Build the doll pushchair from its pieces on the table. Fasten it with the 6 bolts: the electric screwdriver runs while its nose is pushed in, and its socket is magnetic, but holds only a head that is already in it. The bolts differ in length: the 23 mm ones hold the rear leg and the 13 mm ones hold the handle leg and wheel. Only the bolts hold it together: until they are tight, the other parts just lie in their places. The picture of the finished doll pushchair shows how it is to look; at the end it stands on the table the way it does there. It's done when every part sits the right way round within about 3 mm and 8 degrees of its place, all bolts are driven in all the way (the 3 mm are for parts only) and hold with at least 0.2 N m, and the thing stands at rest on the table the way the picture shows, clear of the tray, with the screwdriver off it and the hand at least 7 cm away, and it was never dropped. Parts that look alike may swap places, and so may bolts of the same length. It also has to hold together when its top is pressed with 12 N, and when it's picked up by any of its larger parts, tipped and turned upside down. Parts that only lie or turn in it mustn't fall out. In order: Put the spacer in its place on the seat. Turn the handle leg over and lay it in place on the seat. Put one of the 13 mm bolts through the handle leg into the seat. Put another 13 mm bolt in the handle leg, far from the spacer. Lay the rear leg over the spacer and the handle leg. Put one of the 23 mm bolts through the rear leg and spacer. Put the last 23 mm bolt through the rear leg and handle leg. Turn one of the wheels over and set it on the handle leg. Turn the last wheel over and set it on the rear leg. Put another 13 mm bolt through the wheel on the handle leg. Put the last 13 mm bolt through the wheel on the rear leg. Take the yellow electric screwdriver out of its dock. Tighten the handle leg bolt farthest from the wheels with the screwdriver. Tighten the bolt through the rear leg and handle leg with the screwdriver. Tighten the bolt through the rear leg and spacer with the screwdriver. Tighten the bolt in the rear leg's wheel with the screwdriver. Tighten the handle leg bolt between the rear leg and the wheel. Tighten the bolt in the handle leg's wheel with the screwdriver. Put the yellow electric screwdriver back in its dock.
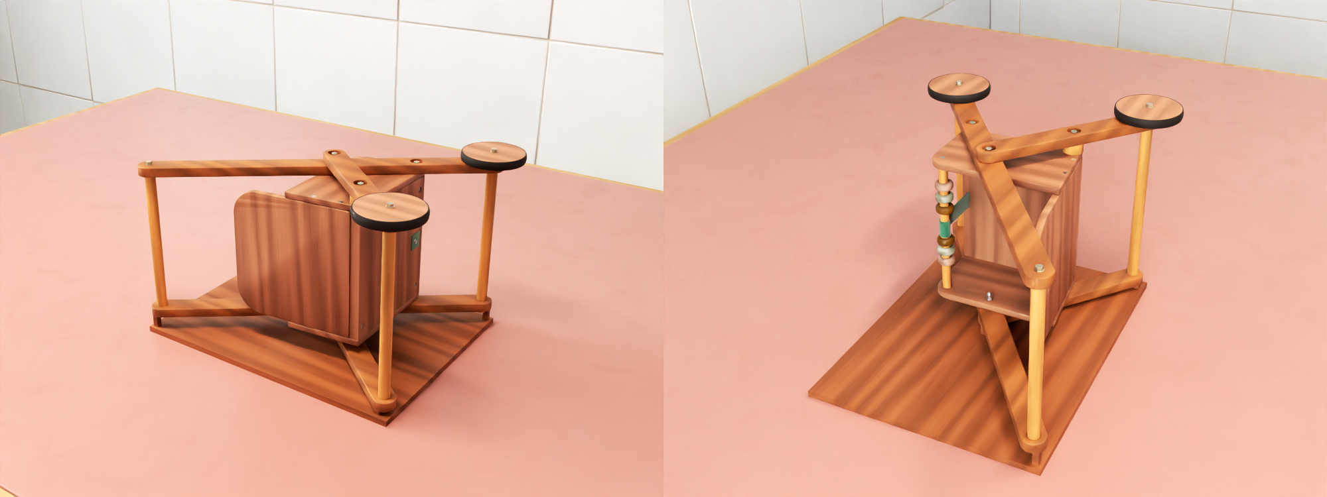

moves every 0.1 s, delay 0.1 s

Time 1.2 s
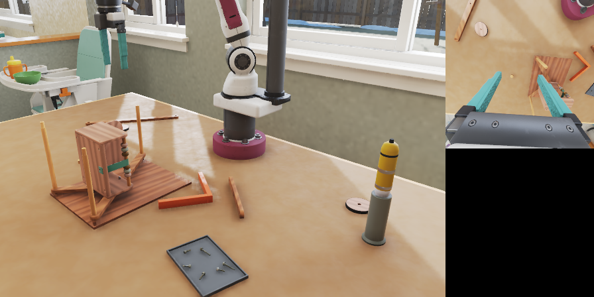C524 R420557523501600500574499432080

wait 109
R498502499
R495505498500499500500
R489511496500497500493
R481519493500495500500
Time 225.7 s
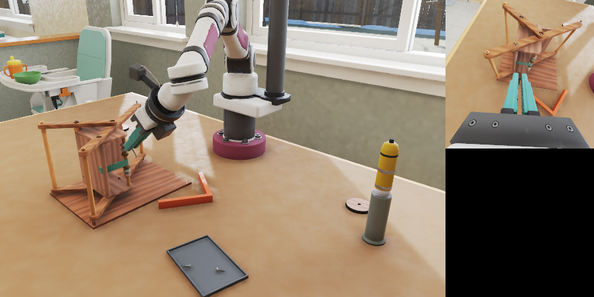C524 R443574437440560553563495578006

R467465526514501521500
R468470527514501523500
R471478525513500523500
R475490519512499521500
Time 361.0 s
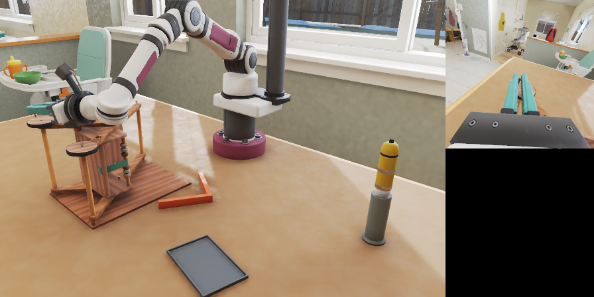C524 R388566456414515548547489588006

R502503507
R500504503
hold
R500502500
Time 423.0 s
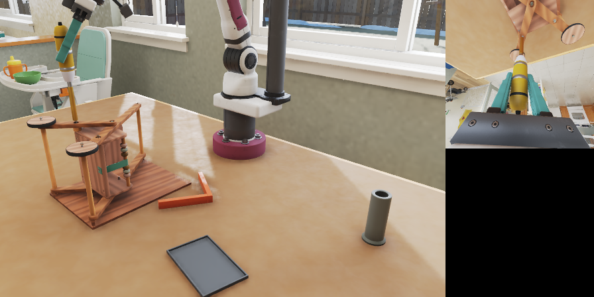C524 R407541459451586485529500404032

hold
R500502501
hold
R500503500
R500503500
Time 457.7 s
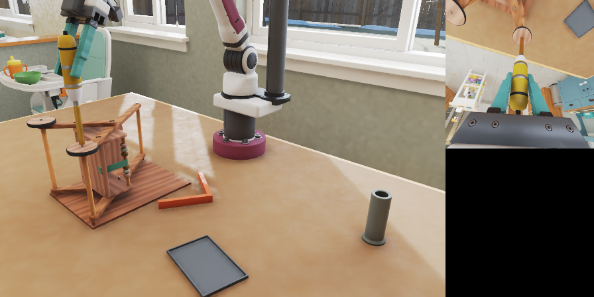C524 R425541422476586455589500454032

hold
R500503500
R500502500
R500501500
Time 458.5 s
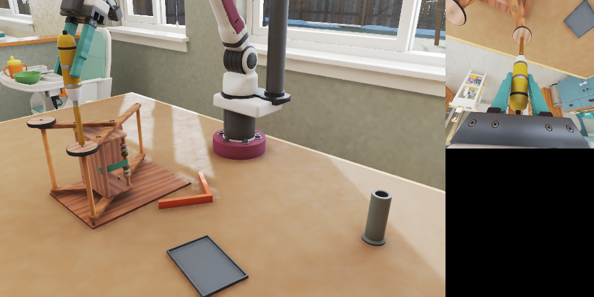C524 R425541422477586455589500454032

R499501500
R499503500
R500504500
R500504500
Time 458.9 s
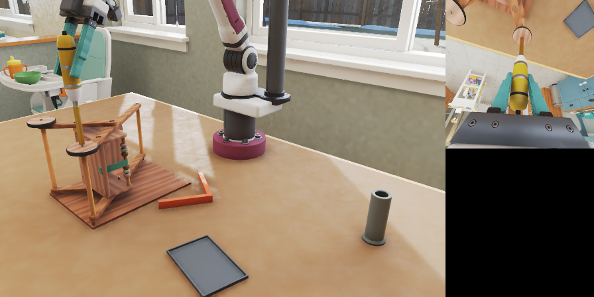C524 R425541422477586455589500454032

R500504500
R500505500
R500505500
R500505500
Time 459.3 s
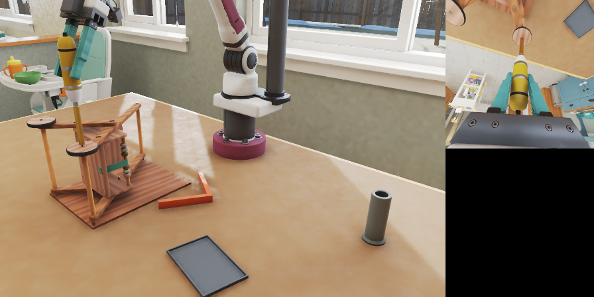C524 R425542422477586455589500454032

hold
hold
hold
R500505499
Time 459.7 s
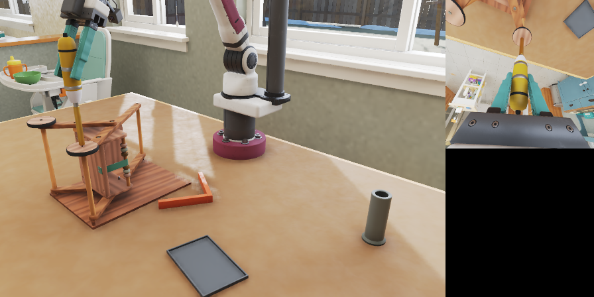C524 R425542422477586455589500454032

hold
R499505500
R499505500
hold
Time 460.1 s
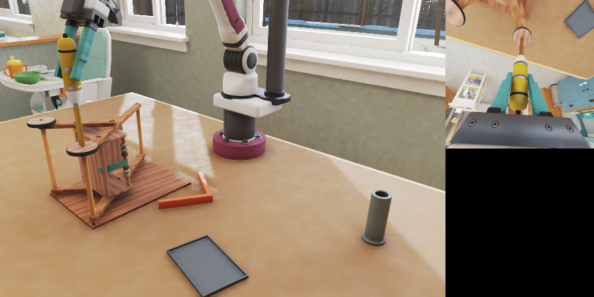C524 R425542422477586455589500454032

R500506500
hold
hold
hold
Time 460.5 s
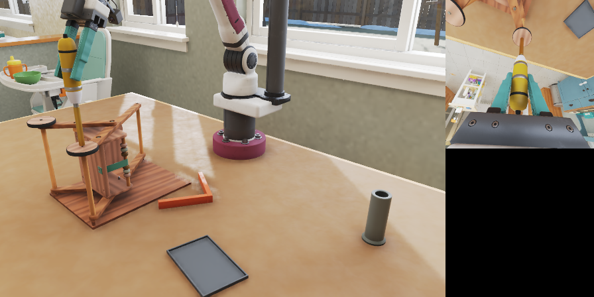C524 R425542422477586455589500454032

R499506500
hold
hold
R500506499
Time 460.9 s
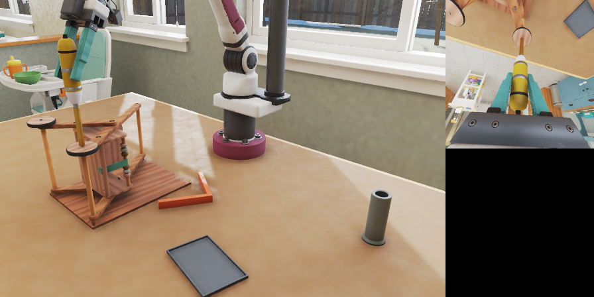C524 R425543422477586455589500454032

hold
hold
R499507500
hold
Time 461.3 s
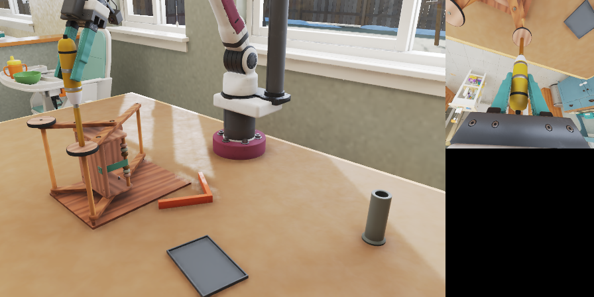C524 R425543422477586455589500454032

hold
R500507499501500500500
hold
hold
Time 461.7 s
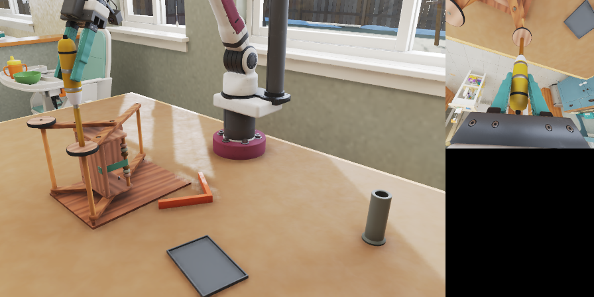C524 R425543422477586455589500454032

hold
hold
hold
hold
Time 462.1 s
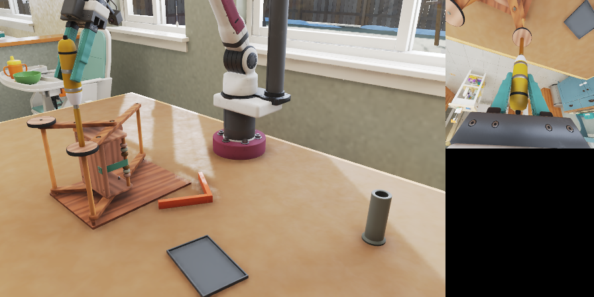C524 R425543422477586455589500455032

hold
hold
hold
hold
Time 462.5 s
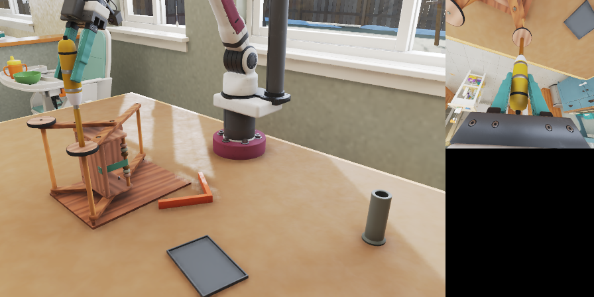C524 R425543422478586455589500455032

hold
hold
hold
hold
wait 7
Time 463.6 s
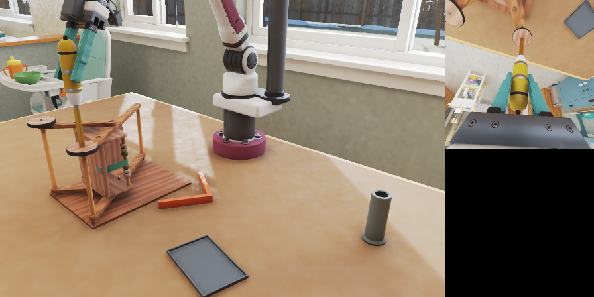C524 R425543422477586455589500455032

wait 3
R501504499501500501500
R503504498502500503500
R506503496504500505500
R508502495505500507500
R510503495505500508500
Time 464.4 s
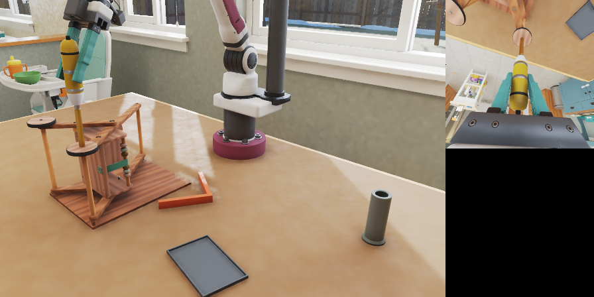C524 R427543421471586459589508454032

R512504494505499509500
R512505494506499509500
R512506494506499509500
R512507494506500509500
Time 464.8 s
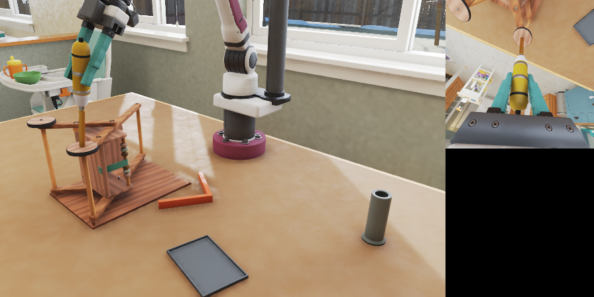C524 R431543418460584464587522455032

R513506494506500509500
R511505494505499508500
R509504495504499506500
R506502496503500503500
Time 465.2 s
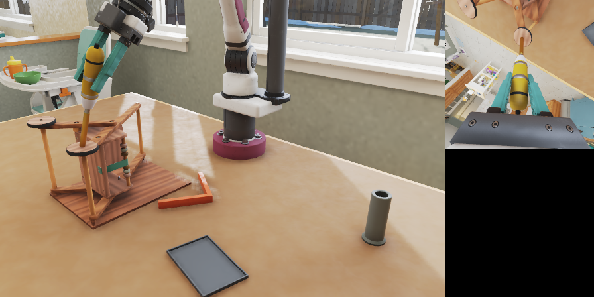C524 R436545416448580470582538458032

R504498497502499501500
R505494498
R510491496501497499500
R518492492503493498500
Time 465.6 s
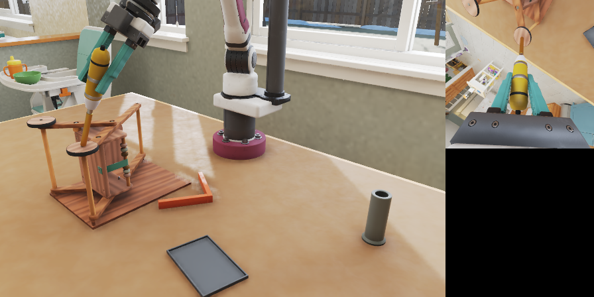C524 R439543415447580472582540460032

R527495488504489497500
R535499484505486495500
R542503482506483494500
R546505484506482494500
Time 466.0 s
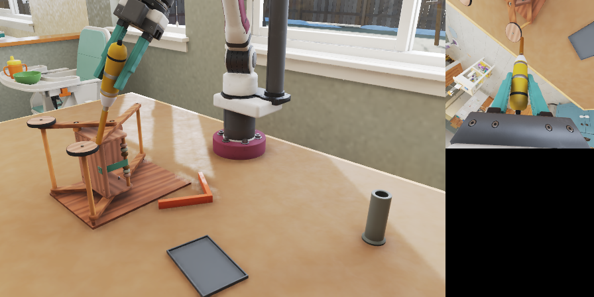C524 R451542409457585470590537477032

R548507486506482494500
R549508487506481494500
R549509487505481494500
R549509488505481494500
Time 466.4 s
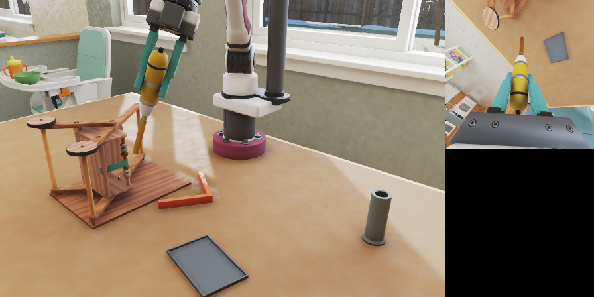C524 R471545404472591468595531505032

R550508489505481494500
R551508490504481494500
R551508492503480494500
R551506495503480494500
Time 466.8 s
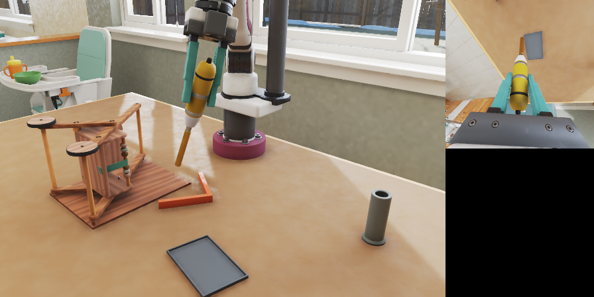C524 R492549399488594469592522533032

R551504498503481494500
R551504499503481494500
R551504500502480494500
R550505502501480493500
